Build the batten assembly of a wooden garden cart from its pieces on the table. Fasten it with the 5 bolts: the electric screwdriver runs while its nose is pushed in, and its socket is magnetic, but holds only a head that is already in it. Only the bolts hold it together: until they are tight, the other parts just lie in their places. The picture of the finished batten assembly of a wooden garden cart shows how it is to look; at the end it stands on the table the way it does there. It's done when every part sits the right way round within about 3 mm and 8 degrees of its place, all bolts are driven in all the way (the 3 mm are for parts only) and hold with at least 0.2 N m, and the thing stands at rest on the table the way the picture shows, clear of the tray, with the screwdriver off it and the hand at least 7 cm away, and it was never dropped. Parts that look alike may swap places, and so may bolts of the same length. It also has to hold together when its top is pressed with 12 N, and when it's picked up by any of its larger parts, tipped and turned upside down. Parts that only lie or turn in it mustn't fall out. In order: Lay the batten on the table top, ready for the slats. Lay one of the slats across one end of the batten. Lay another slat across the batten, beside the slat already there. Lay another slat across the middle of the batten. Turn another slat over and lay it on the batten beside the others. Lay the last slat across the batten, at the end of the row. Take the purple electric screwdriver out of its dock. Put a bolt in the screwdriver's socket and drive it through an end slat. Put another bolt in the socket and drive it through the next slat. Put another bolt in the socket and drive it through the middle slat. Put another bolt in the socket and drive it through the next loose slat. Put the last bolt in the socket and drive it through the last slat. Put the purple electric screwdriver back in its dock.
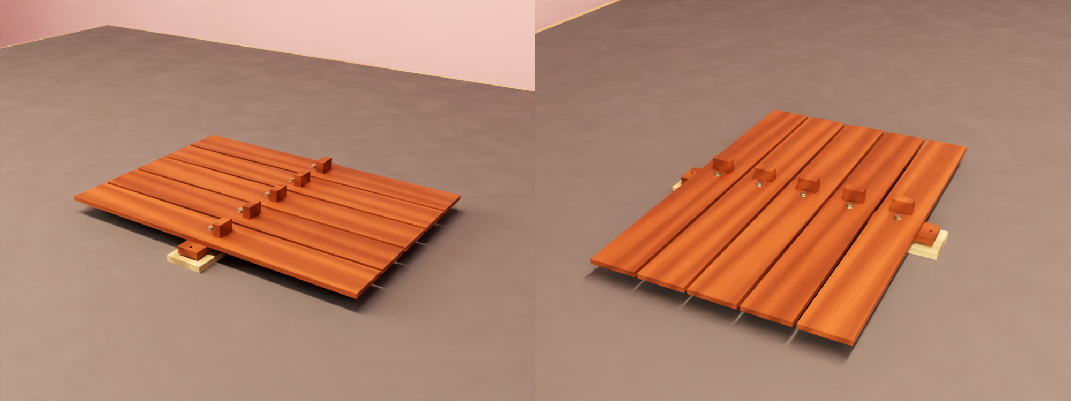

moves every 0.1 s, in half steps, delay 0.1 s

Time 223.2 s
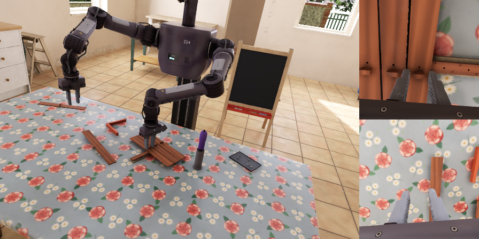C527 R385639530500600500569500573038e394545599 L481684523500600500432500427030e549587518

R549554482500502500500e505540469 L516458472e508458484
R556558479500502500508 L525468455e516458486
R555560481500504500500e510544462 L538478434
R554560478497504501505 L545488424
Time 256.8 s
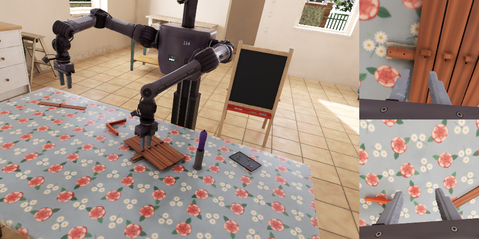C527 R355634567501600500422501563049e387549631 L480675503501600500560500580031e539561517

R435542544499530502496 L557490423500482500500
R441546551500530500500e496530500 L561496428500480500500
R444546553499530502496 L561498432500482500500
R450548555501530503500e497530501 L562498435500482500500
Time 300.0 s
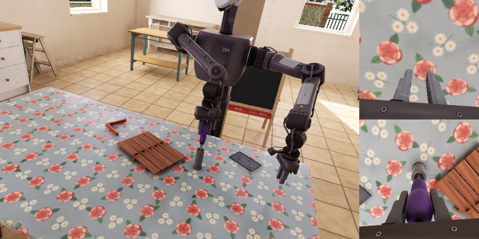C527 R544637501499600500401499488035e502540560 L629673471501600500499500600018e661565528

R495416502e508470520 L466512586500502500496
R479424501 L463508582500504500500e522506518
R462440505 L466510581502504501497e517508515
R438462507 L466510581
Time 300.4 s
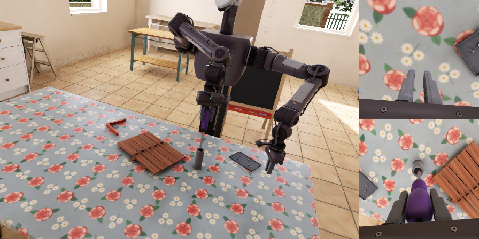C527 R540620501499600500401499488035e500532564 L621676489501600500502500600011e667567533

R422488512 L468514585500502500500
R415496509 L467510582500504500500
R413502508 L468512585500504500500
R411504509 L469512583500504500500
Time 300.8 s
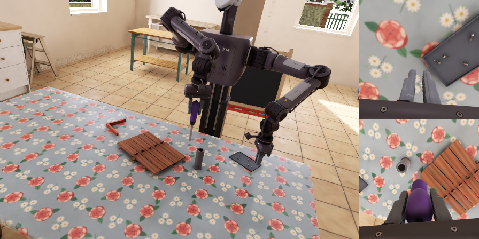C527 R522620503500600500401500488035e488530569 L614679507501600500504500600011e670569536

R405504510 L472508582500504500503
R403504509 L475508572
R402502508e465498520 L478508561502502501500
R403502509 L483506543
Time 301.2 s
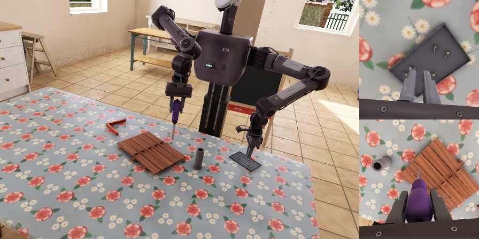C527 R500621504500600500401500488035e478530574 L608681523501600500506500600014e670571535

R408502509 L488504528500500500496
R408504509e465522511
R411502509
R418502508 L499498502
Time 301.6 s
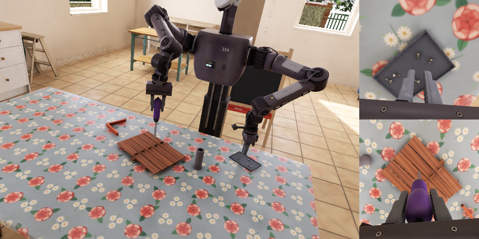C527 R482622505500600500401500488035e470533578 L607682526501600500506500600010e669572535

R429500507
R452500507
R470500505
R487500504
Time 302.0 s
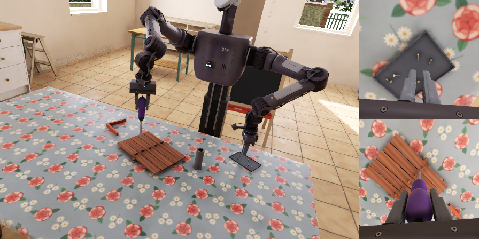C527 R468623506499600500401499488035e467534580 L607682526501600500507500600010e669572535

hold
hold
hold
hold
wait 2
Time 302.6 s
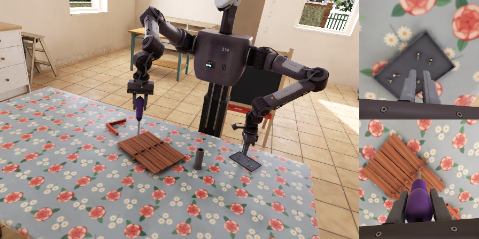C527 R467623506499600500401499488035e467534580 L607682526501600500506500600010e669572535

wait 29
L496506503
L490518502
L487530500500502500500
L485540499
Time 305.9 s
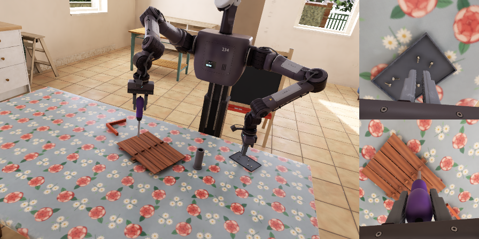C527 R467623506499600500401499488035e467534580 L604687526501600501507499600010e666574532

L489536499
L497524501
L501514503
L498508504
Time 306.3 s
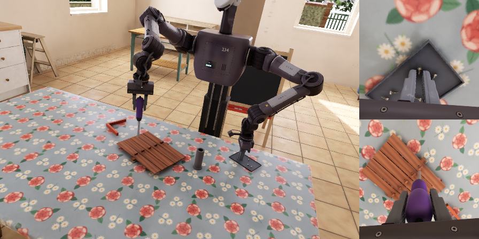C527 R467623506499600500401499488035e467534580 L604692526501600501507499600010e663577530

L498504504
L498504504500500500490
hold
hold
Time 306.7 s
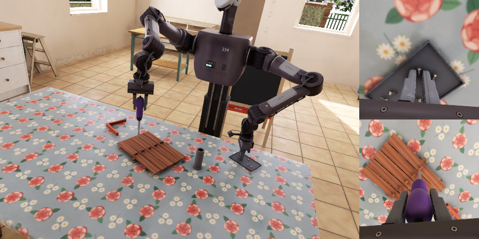C527 R468623506499600500401499488035e467534580 L604692526501600500507500600010e663577530

hold
hold
hold
hold
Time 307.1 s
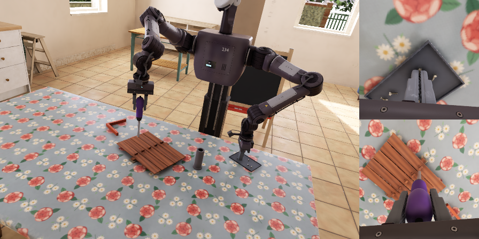C527 R467623506499600500401499488035e467534580 L603692526501600500507500600002e662577530

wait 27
L502498501
L502490501
L498472504
L493456505500498500500
L477452511500494500500e491482491
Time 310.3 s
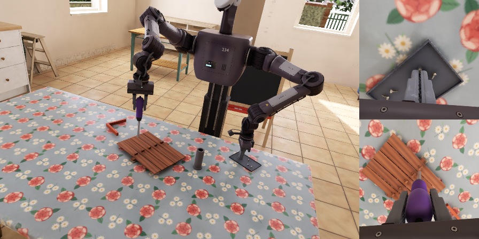C527 R467623506499600500401499488035e467534580 L603687526501600500507500600002e664575531

Re501510494 L461458516500492500500
L440470521500488500500e449498463
L425482529500484500500
L413486530498482504500
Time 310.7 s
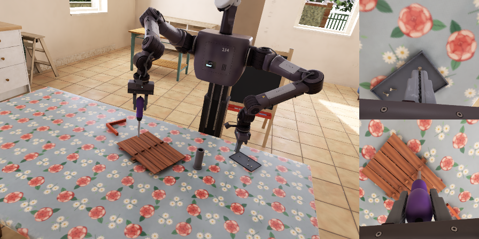C527 R467623506499600500401499488035e467535580 L590680530500600500497500600002e655574524

L409492530498482508500
L406492526499480515500
L402490525497480523500
L398492520493480532500
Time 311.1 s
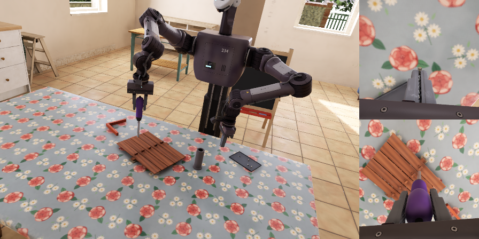C527 R467623506499600500401499488035e467535580 L569678536490599498482500598002e641578519

L392494515491478540500
L394494507490478542500e487530504
L397494500487480543500
L398494493485484542500
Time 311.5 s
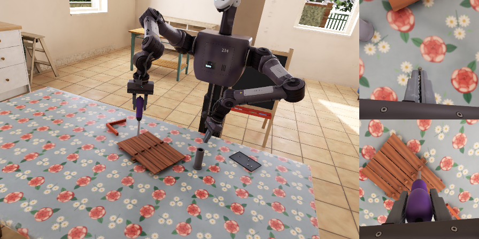C527 R467623506499600500401499488035e467534580 L548677537465593488468500595002e637585519

L400492485484488541500
L402490477482492540500e471528503
L404490474482494540500
L405488466482498540500
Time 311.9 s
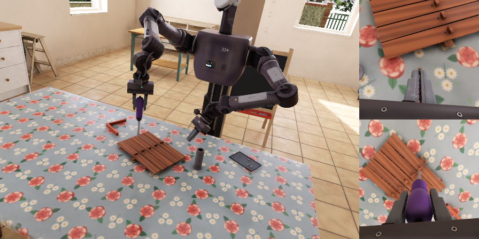C527 R467623506499600500401499488035e467534580 L525676534441576474460500592002e630593520

L410490461482500540500
L411490455481500537500
L414490452481500537500
L415488450482500536500
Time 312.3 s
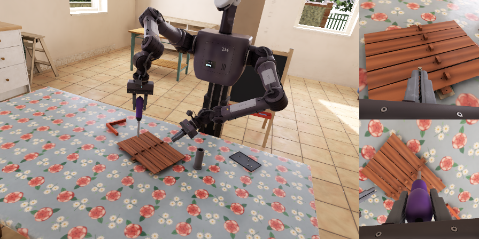C527 R467623506499600500401499488035e467534580 L501674523420549465460499591002e618600522

L418490454483500534500
L421490456484500532500e429538529
L427490459486500527500
L431492463490500520500
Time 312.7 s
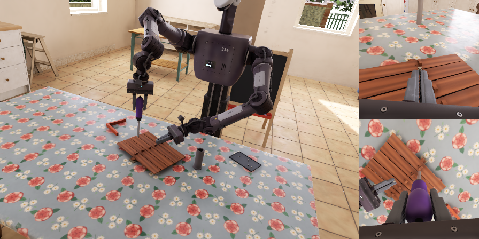C527 R467623506499600500401499488035e467535580 L482672514411525461460499592002e603608528

L437496466494500512500
L447498471495500506500
L461500476
L477500484
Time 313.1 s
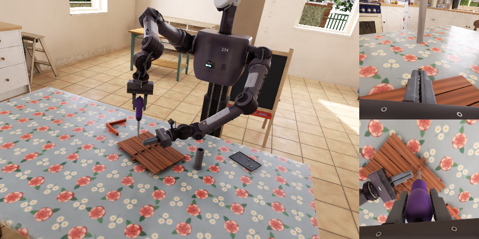C527 R467623506499600500401499488035e467534580 L470671508410518461460500592002e592612535

L487498491
hold
hold
hold
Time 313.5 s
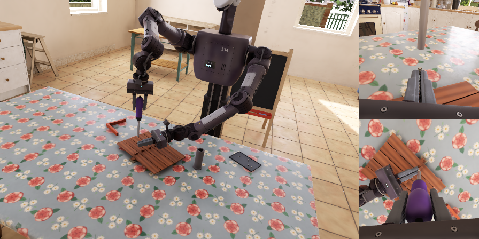C527 R467623506499600500401499488035e467535580 L467672506410518460460500591002e590612536

hold
L502498501
hold
hold
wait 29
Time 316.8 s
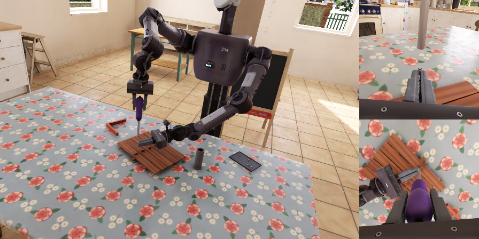C527 R467623506499600500401499488035e467535580 L467672506410518460460500591002e590612536

R503506504
R504522506
R504528506
R504526504e491528491
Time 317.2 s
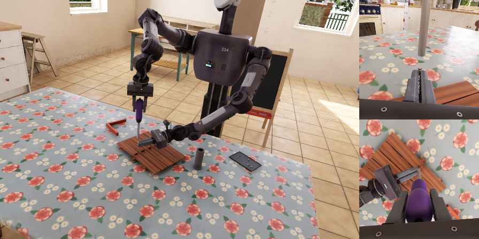C527 R467628506499600500401499488035e465537580 L467672506410518460460500591002e590612536

R504518504
R503508504 L504496502
R504502502
hold
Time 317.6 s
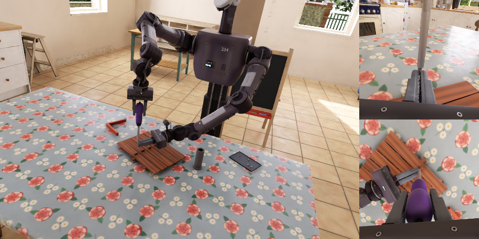C527 R467631507500600500401500488035e464539579 L467672506410518460460500591002e590612536

R504498502500508500500
R502498501500520500500
R501498503500528500500
R501498503500532500500
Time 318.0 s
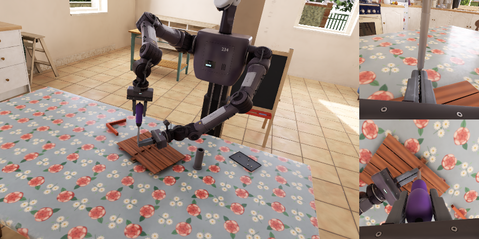C527 R467631506500600500400500505035e464541579 L467672506410519460460500592002e590612536

R503496504500536500500
R504496504500538500500
R504498504500536500500e503506495
R504498504499536502500
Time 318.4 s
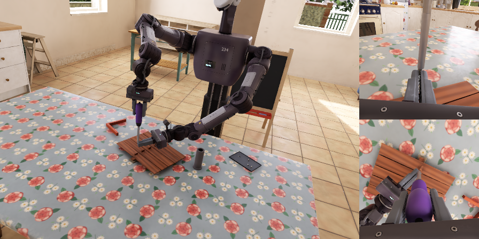C527 R467631507500600500406500533035e463542580 L467672506410519460460500592002e590612536

R505498503499538502500
R506498501500538500500
R504498500500536500500
R504498500500536500500
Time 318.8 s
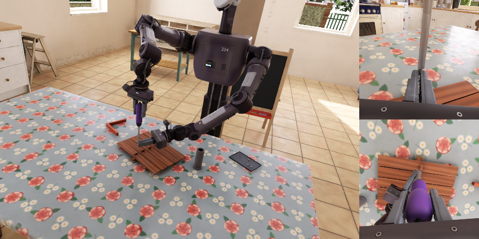C527 R468631506500600500419500559035e462543579 L467672506410518460460500591002e590612536

R503498499500536500500
R502496501500536500500
R504496502500538500500e506504492
R503496504500538500500
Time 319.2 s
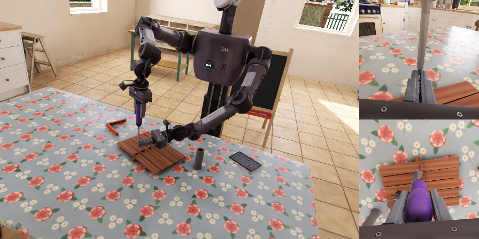C527 R468631506500600500437500577035e462545579 L467672506410518460460500591002e590612536

R503496504500536500500
R503498504500536500500e507500495
R503498504500536500500e510492494
R503498504499536502500
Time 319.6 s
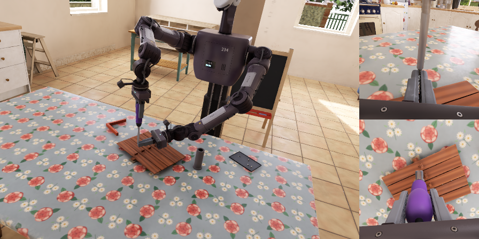C527 R467631506500600500464500593035e462544579 L467671506410518460460500592002e590612536

R504498504
R504500504502494501500
R504500502502476501500
R504500502500468500500
